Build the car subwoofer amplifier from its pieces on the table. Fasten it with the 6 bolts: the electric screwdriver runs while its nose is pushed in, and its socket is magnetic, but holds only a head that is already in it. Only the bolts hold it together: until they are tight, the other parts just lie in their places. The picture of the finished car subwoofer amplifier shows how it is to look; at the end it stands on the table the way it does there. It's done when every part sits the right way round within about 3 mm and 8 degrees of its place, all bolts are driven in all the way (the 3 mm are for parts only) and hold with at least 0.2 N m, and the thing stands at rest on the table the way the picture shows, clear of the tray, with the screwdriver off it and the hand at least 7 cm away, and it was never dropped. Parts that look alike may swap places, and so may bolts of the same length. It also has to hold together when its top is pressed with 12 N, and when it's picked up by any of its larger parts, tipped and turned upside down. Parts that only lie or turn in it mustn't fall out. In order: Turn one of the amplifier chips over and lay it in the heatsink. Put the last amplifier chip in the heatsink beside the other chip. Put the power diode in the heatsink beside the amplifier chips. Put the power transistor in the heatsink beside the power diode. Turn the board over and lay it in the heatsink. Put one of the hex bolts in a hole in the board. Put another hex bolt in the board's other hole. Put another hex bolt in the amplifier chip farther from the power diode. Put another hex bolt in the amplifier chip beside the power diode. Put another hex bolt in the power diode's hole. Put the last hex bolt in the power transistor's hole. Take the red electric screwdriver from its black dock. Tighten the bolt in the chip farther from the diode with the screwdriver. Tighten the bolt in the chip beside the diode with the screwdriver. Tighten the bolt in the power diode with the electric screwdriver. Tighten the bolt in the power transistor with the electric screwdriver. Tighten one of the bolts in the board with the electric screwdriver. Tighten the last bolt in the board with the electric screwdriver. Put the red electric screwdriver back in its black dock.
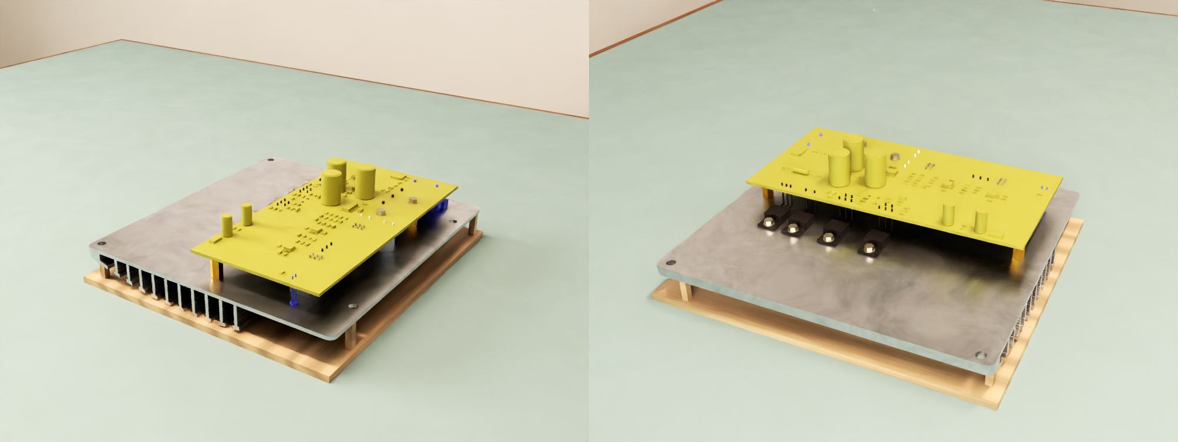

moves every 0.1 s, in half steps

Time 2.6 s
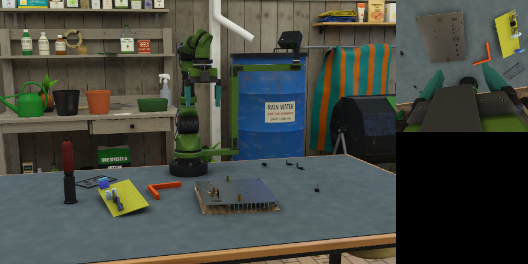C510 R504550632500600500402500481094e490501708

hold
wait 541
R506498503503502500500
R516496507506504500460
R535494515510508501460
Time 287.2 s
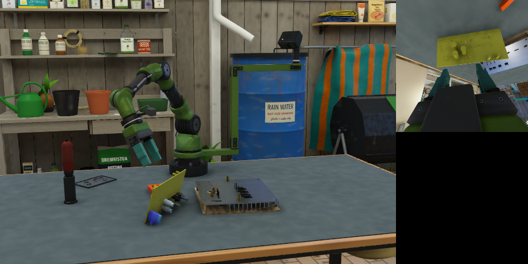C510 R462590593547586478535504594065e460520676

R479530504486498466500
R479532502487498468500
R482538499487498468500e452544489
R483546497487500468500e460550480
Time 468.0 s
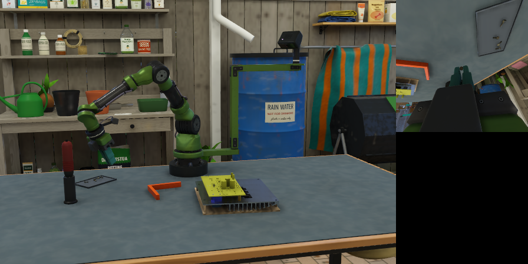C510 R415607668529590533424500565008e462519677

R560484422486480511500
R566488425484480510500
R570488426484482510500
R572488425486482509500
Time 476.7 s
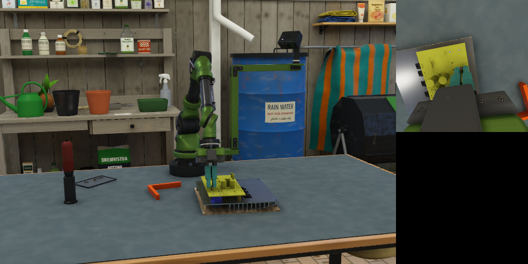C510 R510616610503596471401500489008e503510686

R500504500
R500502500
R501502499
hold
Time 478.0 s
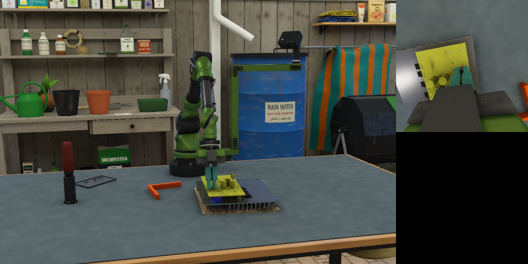C510 R510617610503596471401500489008e503511685

hold
hold
R501500499499500499514
R501500499499500499505
hold
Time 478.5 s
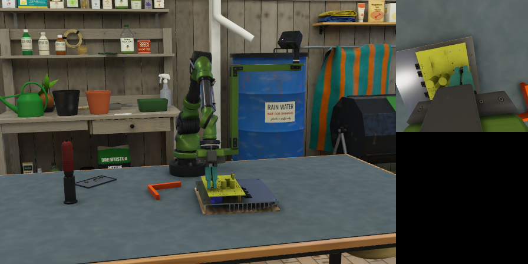C510 R510617610503596471401500489008e503511685

hold
hold
hold
hold
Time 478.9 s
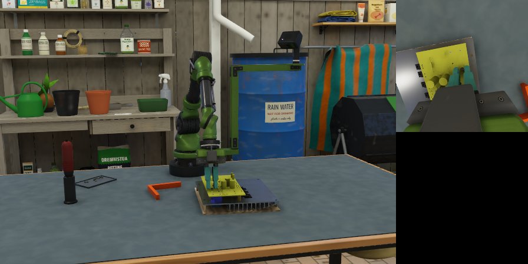C510 R510617610503596471401500489013e503511685

hold
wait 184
R499496501
R499492501
R494484503503504500500
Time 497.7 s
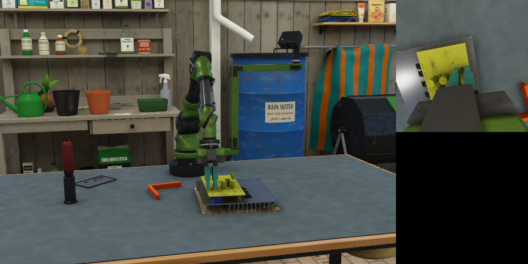C510 R510616610504596471401500489013e502510686

R487478504506506500500
R472474514510510501500
R455472526513516501512
R438474537516520501500
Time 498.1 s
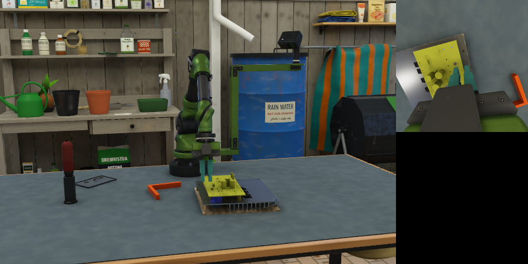C510 R504610613501597477400500497013e500508689

R422480544517522500500
R413488549518522498500
R408494547518522498500
R410494549517520497500
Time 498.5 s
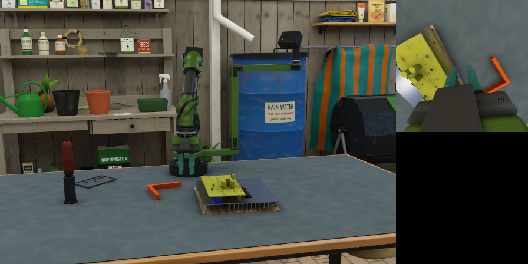C510 R486607623499599490401501514025e495506693

R408494550516520499500
R408494553516518499500
R408494553514518497500
R410496551514518497500
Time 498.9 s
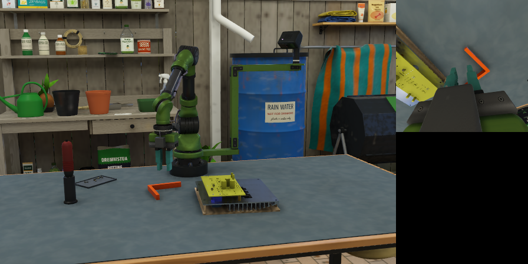C510 R466606635501600501404501528025e489505694

R411496550514518497500
R411498553514518494500
R410500554514518494500
R408500553513516496500
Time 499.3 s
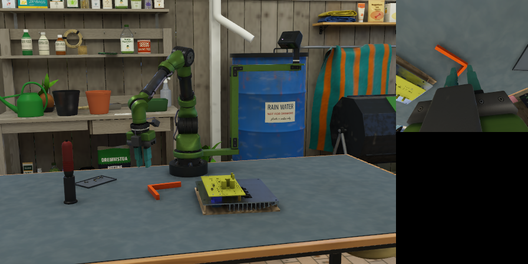C510 R446605646506599511409501541025e484506691

R410500551513516496500
R411502553514518494500
R411506553513518493500e460528458
R410512551511518494500
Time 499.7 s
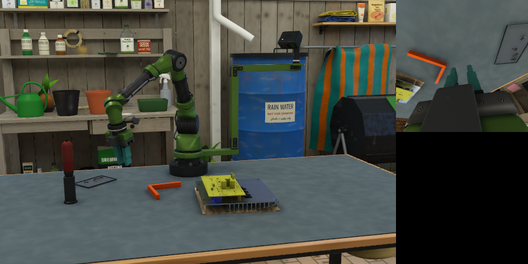C510 R427606658512597519415500553025e475511684

R410516549511518494500
R410518551511518491500
R410520554511518491500
R411524556513518490500
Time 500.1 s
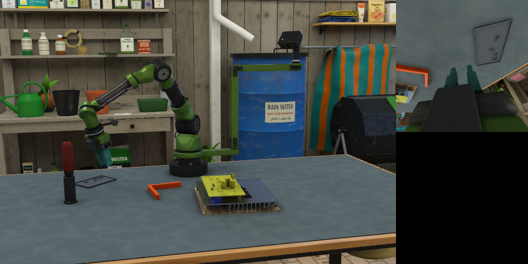C510 R407610669522594525423501564025e460520677

R415528554513520490500
R427534548511520491500
R438540540510520490500
R452544529510518490500
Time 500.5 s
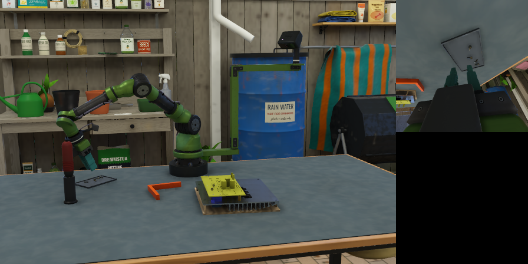C510 R392616679532590529432500574025e442535675

R465542521507514493500e452562497
R480534511504508496500
R492522503503504497500e489530492
R499512499
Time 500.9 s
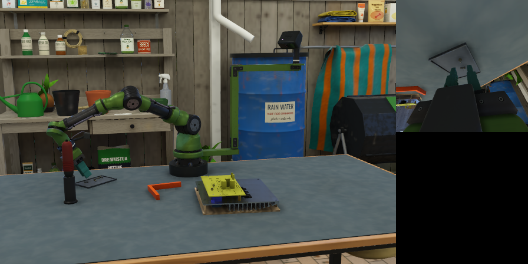C510 R386624683540586530440500580025e434546674

hold
hold
hold
R500500500
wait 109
R500500500500500500489
R500502500500502500500
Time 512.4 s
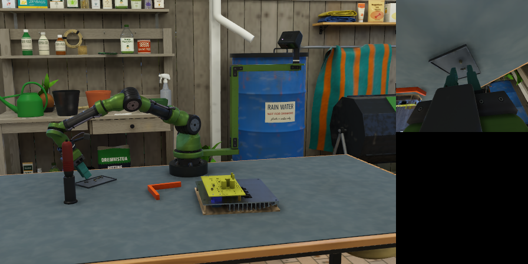C510 R386625683540587530440500580025e434546674

R501504499500504500500
R501508499500506500500
R501510499500506500500e500512492
R500512500500506500500
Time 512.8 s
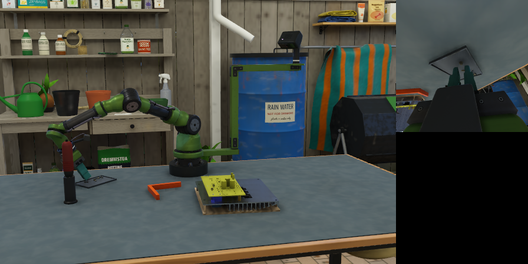C510 R386626683541586529443500582014e434548673

R499512499e501516490
R497514500
R500514500
R500510500
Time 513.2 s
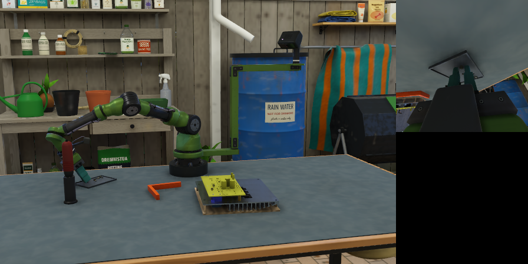C510 R386629682542587528444500583014e434550672

R500508500
R500504500
R500504500500500500486
hold
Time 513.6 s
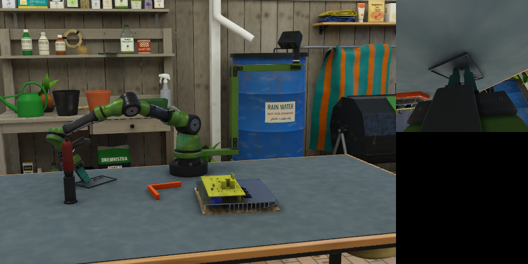C510 R386630682542586528444500583014e433551672

hold
hold
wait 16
R501500501
R501494501
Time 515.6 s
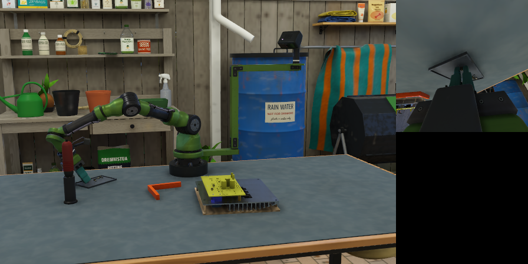C510 R386629682542587528444500583008e433551672

R501480499499502501500
R504462496499502504500
R514446489497504506500
R528436480494506509500
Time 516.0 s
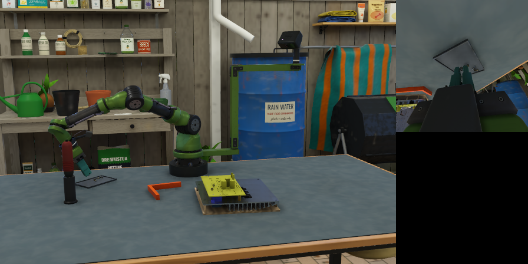C510 R387622681540588526446500584008e437544672

R542432469493506513500
R558438456492508514500
R569450447492510514500e589438490
R577460442493508513500
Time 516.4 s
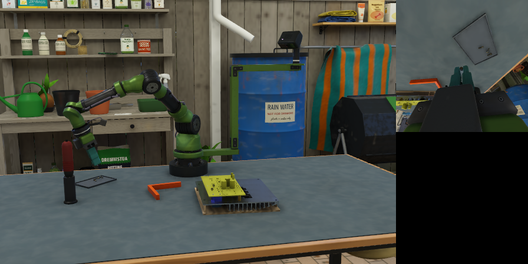C510 R401608671530594517452499587008e454529671

R582468440493508513500
R585476440493508513500
R589480442493508513500
R592480444493508513500e593464522
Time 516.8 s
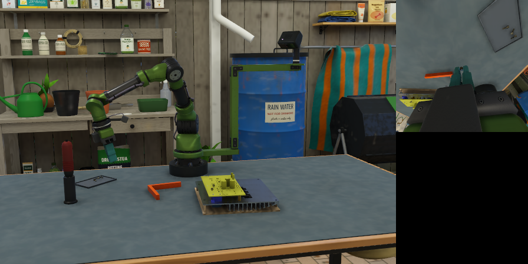C510 R420603658521597510457500590008e474519673

R593482449493508513500
R593486451494506511500
R593490457494506511500
R593494463494506511500
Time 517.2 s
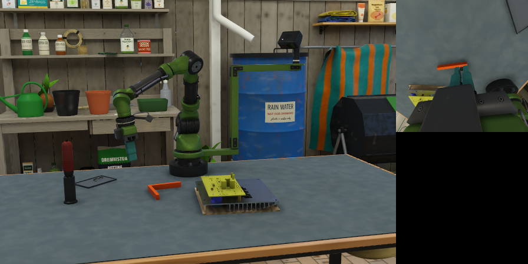C510 R440600648511599505462500592008e493512680

R595496464496508513500e572488541
R596498463496508513500
R597500461496506513500
R596502463496506513500
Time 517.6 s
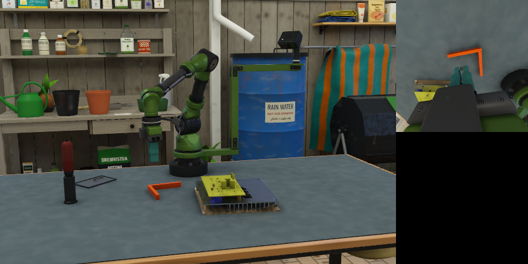C510 R461600640501600501467499594008e508510689

R596504468496506513500e574514528
R597504473494506511500
R600506475494506511500
R602508480496508513500
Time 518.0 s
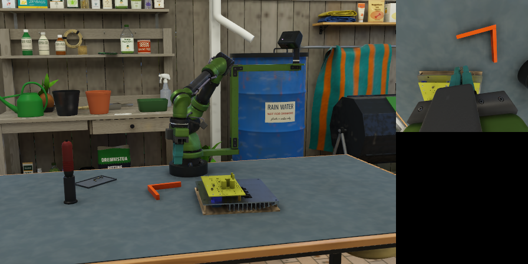C510 R483601634491600498471500596008e524514696

R595508484496508513500
R585508485497506511500e544522527
R578506487499504510500e490486521
R586508490497506511500e462466519
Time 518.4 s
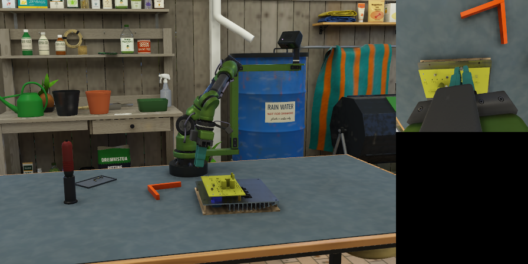C510 R501602631482598496476499597008e532517702

R599510491496508513500e475480511
R602514494494508514500e507504501
R599518494496508516500e525520494
R592526495497510517500e534528486
